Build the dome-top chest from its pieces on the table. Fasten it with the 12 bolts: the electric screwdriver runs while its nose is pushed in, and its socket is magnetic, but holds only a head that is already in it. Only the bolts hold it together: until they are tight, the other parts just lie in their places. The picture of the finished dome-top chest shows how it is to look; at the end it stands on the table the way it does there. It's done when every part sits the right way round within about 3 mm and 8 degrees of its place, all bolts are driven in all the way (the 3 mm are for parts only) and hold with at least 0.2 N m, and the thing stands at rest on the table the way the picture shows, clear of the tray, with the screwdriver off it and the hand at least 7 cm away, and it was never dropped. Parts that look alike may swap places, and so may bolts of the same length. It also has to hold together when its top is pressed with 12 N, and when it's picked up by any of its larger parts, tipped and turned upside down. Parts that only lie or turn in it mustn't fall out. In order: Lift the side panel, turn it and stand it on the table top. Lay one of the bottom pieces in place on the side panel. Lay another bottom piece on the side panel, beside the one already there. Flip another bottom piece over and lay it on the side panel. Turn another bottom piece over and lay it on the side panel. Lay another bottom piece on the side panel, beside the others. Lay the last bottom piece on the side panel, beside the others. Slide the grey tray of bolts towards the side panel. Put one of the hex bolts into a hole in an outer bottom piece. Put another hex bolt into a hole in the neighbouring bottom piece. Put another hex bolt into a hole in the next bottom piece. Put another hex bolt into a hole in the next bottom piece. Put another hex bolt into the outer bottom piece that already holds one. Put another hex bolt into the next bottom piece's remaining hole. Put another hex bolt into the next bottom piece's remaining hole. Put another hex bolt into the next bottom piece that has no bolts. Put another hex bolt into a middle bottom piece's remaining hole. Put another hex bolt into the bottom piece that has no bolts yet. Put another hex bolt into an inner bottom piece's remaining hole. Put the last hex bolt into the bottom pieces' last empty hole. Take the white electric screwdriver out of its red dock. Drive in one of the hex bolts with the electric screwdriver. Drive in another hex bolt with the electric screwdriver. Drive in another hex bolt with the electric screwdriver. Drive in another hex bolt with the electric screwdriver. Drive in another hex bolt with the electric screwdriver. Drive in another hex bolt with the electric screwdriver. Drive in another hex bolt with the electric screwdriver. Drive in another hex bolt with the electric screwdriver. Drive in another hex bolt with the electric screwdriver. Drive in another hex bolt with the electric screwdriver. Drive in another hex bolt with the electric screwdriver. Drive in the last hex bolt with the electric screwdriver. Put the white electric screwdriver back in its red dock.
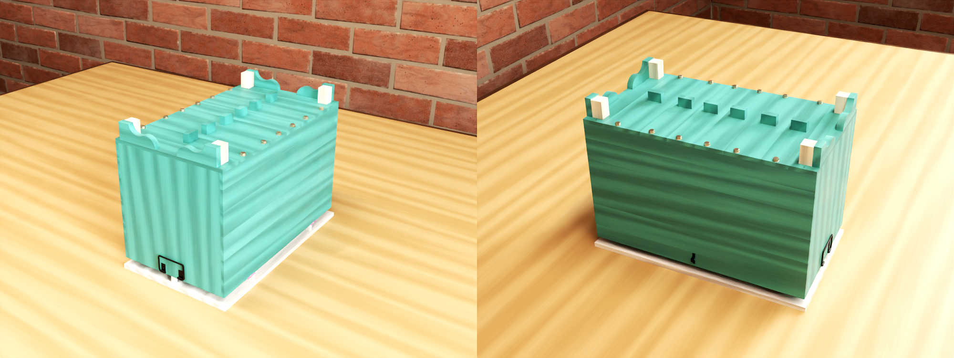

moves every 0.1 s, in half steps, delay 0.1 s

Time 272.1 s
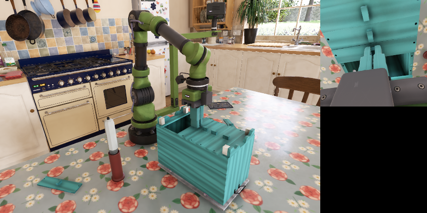C523 R526578393501600500427501432007e481493451

hold
hold
R499504502
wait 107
R500504500500500500514
R500504500500500500507
hold
hold
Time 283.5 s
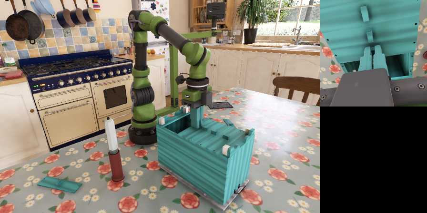C523 R526578393501600500427500432009e481493451

hold
hold
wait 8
R500496500
R500478500
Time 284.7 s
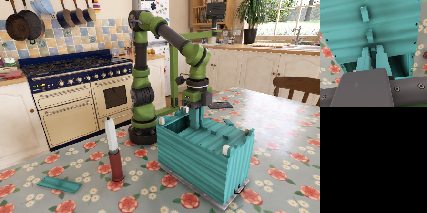C523 R526578394501600500427500432014e481493451

R497458498500502500513
R482440494500504500500
R462432487500508497500
R435448477499514492500
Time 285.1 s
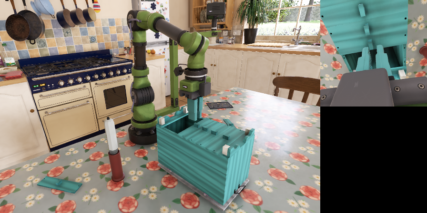C523 R523568393501600500426500433014e479492453

R415474467499518492500
R406494466499520492500
R404504465498520489500
R403510466497520490500
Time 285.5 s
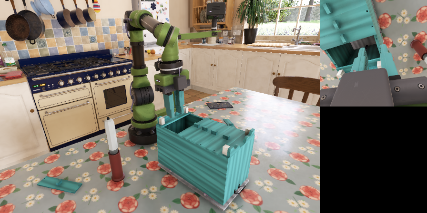C523 R505563386508600498417505444027e475492458

R403514466499520492500
R405518467499522492500
R405522467498522493500
R405526470498522496500
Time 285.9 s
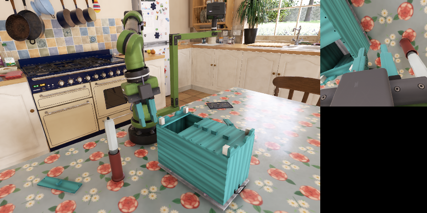C523 R485566378515599495410511457027e474492457

R405528470498522496500
R403528474498522496500
R401528477500524497500
R401532482500524500500
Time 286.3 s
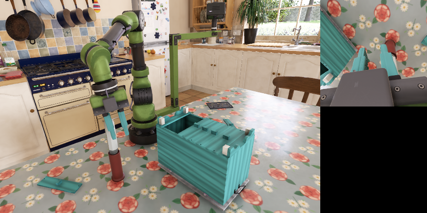C523 R464572372517598492405514472027e474493450

R402536488500522503500
R402538498500522503500
R401540507502522504500
R403540514504522505500
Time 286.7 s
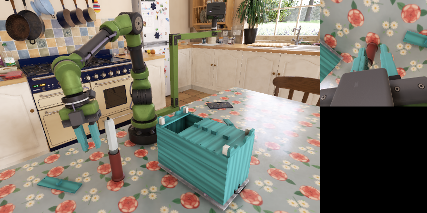C523 R443580370515598490402513489027e473495439

R405542517505522506500
R408546524505524506500
R408548527506522509500
R413550531507522510500
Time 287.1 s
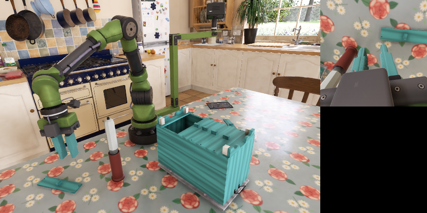C523 R422590374509599492401509506027e468498429

R420554531509522511500
R431562526509520509500
R446564523508516506500
R471556513506512505500
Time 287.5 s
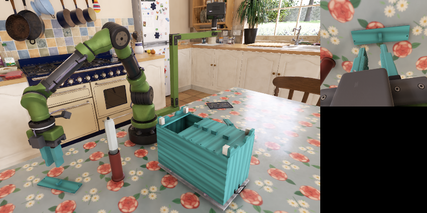C523 R406602379502600497402502521027e462504419

R489544505
R499524502502502501500
hold
hold
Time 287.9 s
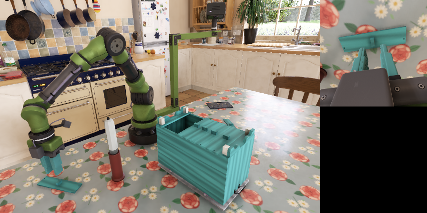C523 R404610381500600500403500526027e459508414

hold
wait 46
R500506500
R500520500
R503534500500502500500
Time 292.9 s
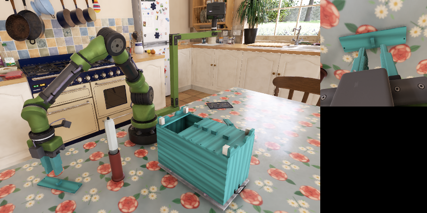C523 R404610380500600500403500525027e459508413

R504544501
R503546502
R502542501
R500530500
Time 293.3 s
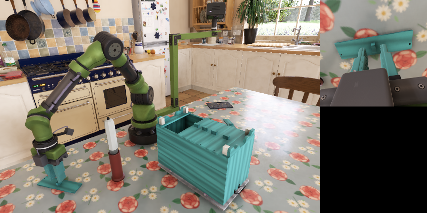C523 R404619381500600500403500526027e457511410

R498514499
R500504500
hold
R500500500500502500473
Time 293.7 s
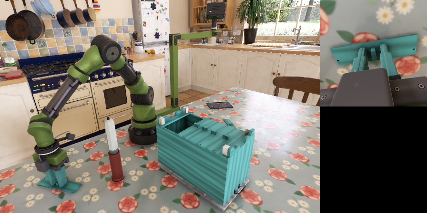C523 R404623381500600500404500526027e456513408

hold
R500500500500500500500
hold
hold
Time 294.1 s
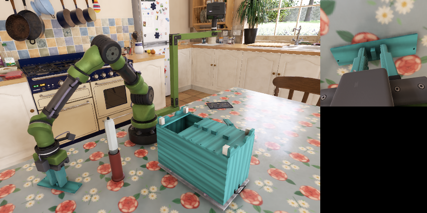C523 R404623381500600500404500527026e456513408

hold
hold
hold
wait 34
R500496500
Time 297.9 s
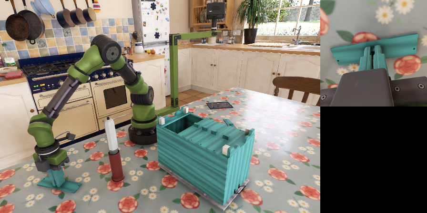C523 R404623381500600500404500527007e456513408

R500478497
R502454497
R513432492498506499500
R525418486498512496500
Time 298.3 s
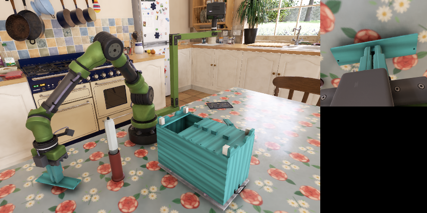C523 R405616380500600499404500527007e457511410

R544416473495520494500
R559422464493526492500
R567430460494528491500
R571436458493530490500
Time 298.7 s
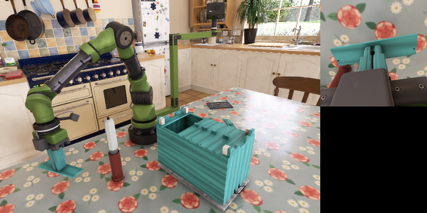C523 R415599374504600495409506542007e465504418

R574440457493532490500
R576446457494532491500
R578450458494532491500
R580454462496534492500
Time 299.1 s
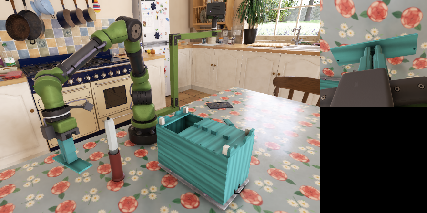C523 R431586365509599489422514561007e472499426

R584458467496534492500
R584460470496534492500
R585464478499534492500
R586466484501534491500
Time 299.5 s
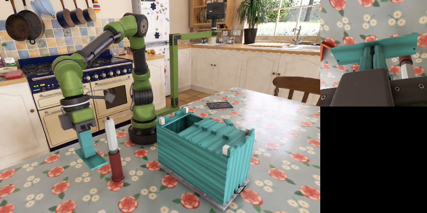C523 R451576358511598483444520580007e478496434

R586466494503536490500
R584468504504536491500
R581472517507538490500
R578474525509538491500
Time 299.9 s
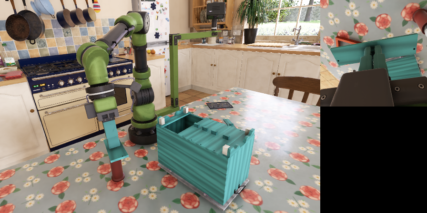C523 R467570359513598483465521591007e479494440

R575474533512538494500
R572476540514538495500
R569478545512538497500
R565480547512538497500
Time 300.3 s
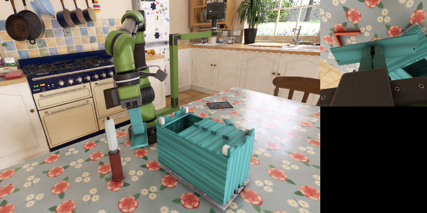C523 R483565366513598487492514599007e477493449

R567482551512540497500
R567486554511540498500
R565490557510540500500
R563496559512540501500
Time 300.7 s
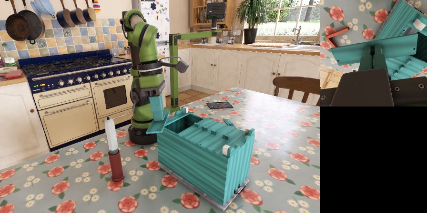C523 R497561378511599492521506598007e472492456

R561502559510542503500
R559506558508542503500
R559512558508542503500
R555520557509540504500
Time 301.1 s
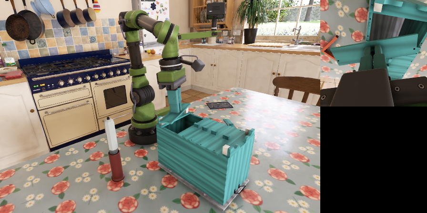C523 R510562391507600495550500587007e469493460

R546536549508538506500
R534550538505534506500
R517552520504524505500
R505542506502514504500
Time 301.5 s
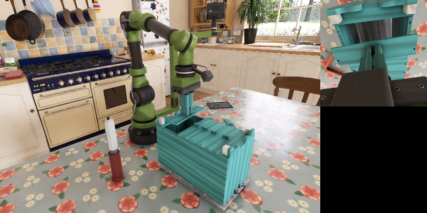C523 R519570401502600499570499571007e471492460

R500524500
hold
hold
hold
hold
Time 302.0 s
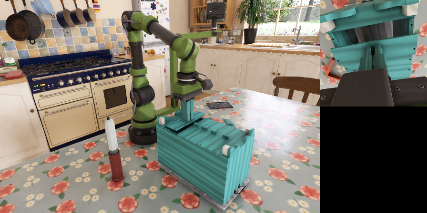C523 R519574401501600500573500568007e473492458

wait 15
R500508500
R500514500
R501516498
R501512498
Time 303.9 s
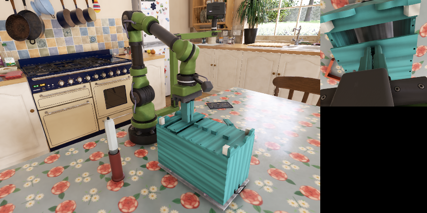C523 R519576401501600500573500568007e473492458

R501508498
R501504498
R500504497
hold
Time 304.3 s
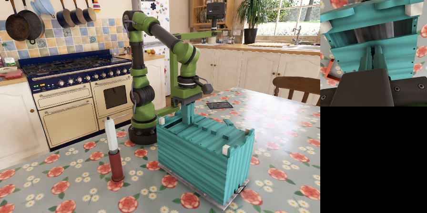C523 R519578400501600500573500568007e474492457

R500504500
hold
R499504502
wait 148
R499504502500500500514
R499504502500500500507
hold
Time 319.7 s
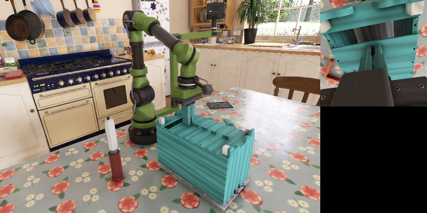C523 R519578400501600499573500568007e474492457

hold
hold
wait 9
R500494500
R500476500
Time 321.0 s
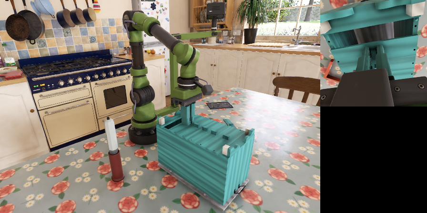C523 R519578400501600500573500568014e474492457

R503456502500494500513
R512444511500480500500
R523444522498464499500
R534460532500450497500
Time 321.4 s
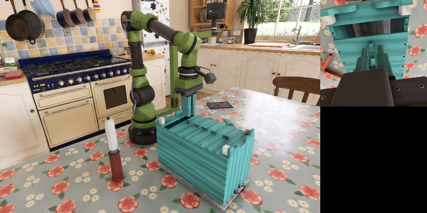C523 R521569402501600499566500575023e472492459

R539480538500440497500
R542494541500436497500
R542500541500436497500
R541504542500436497500
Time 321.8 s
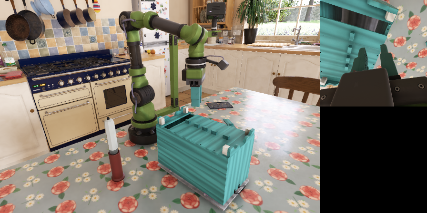C523 R529565410503600499527500596027e470492461

R541508542500436497500
R541510542500436497500
R542512541500436497500
R541514542501436498500
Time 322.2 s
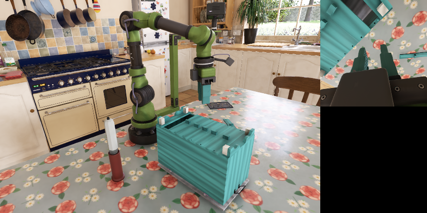C523 R538566419505600500480501598027e471492460

R539516541501436498500
R539518541501436498500
R539520541500436497500
R538522540500436497500
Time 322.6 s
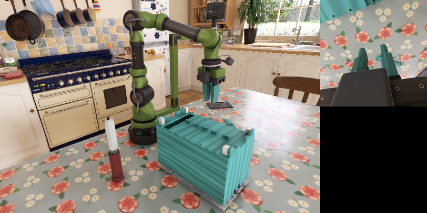C523 R547570429505600503437501577027e475492458

R536524542501436498500
R539524541501436498500
R539524541498436499500
R538524540498438499500
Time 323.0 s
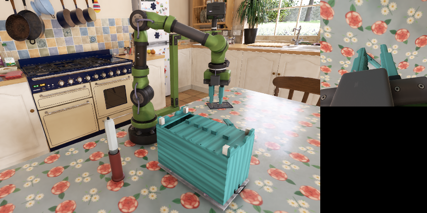C523 R555575438504600505408502539027e481492456

R538526540500436497500
R538526540500436497500
R538526540498436499500
R538528540498436499500e543510502
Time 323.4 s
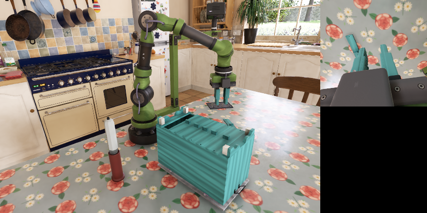C523 R563581447502600505400503493027e489494454

R539528538498438499500
R539528541498438499500
R538530540498436496500
R538532540498436496500
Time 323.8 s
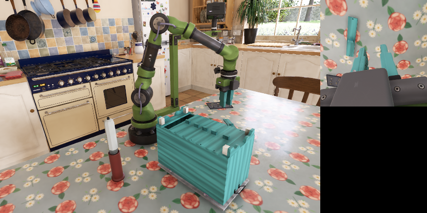C523 R571587456501600504415503448027e499496455

R538532540497436498500
R538532540498436499500
R536532539498436499500
R534536538498438496500
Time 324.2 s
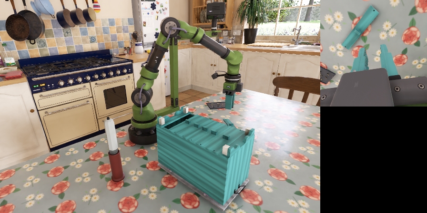C523 R580595465500600503454502411027e511501455

R533540536498438496500
R531546532497440498500
R523550527497446500500
R514550515497462500500
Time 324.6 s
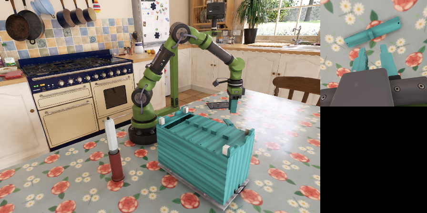C523 R586604472501600501496501400027e521507455

R504540505500478500500
R500520500500490500500
R500506500
hold
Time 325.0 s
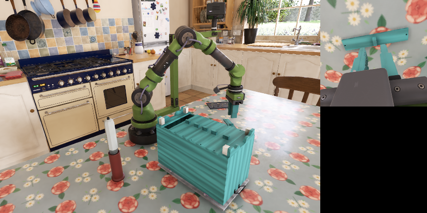C523 R586610473500600500507500400027e524509455

hold
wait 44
R500504500
R500518497
R498532496
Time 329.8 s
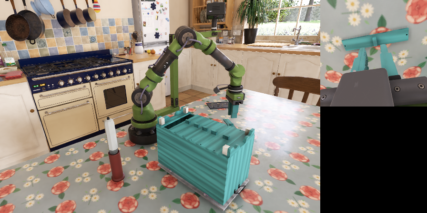C523 R586610473500600500506500400027e524509455

R498544496500498500500
R500546497
R501540498
R500530500
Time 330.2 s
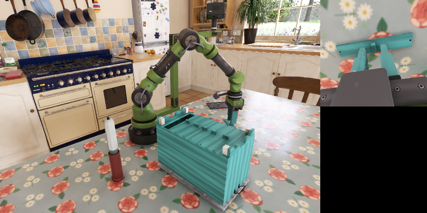C523 R586618472500600500507500400027e528512455

R500516500
hold
hold
R500498500500500500473
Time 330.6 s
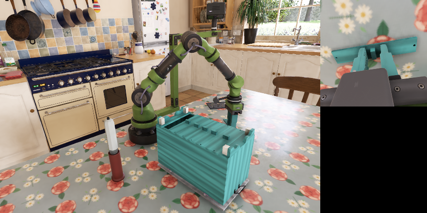C523 R586623472500600500507500400027e530514455

hold
hold
hold
hold
hold
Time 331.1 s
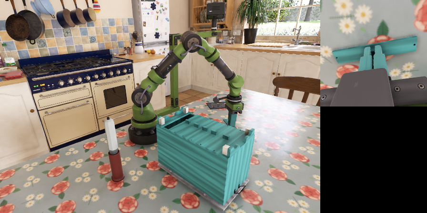C523 R586622472500600500507500400007e529514455

hold
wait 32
R500496500
R500478500
R498456499
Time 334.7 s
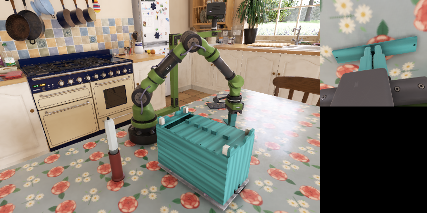C523 R586622472500600500507500400007e529514455

R495430494500502500500
R486414485499506502500
R472410470498510503500
R459414458498514503500
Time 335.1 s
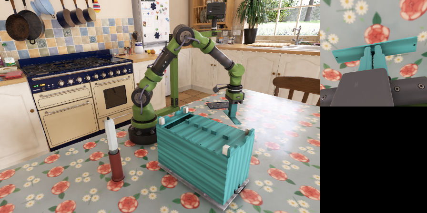C523 R584606470500600500504500400007e522508454

R449420448498518503500
R444424444498520503500
R441430442495522504500
R439436441495522504500
